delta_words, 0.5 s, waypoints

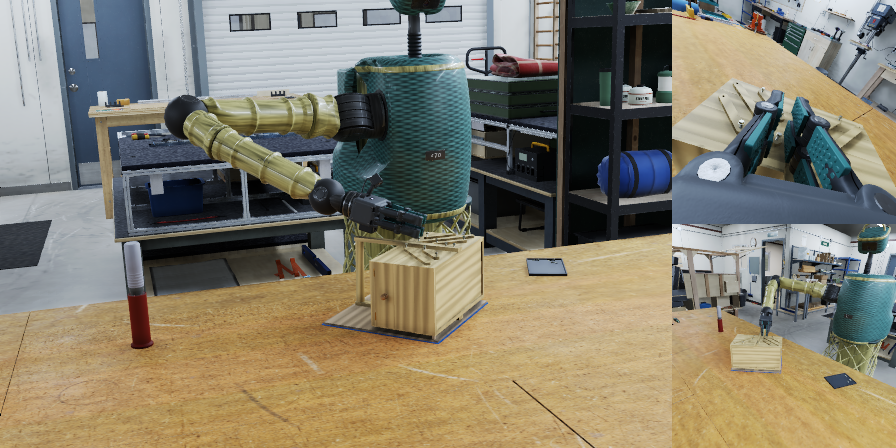R 161 424 1796, 86 23 -45, -45 -4 -89, 13. Base. Camera 626, -1 22 97, 100 5 0

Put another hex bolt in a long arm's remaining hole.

R right 32 up 25 near 10 tipaway 12 cw 4 B500500500
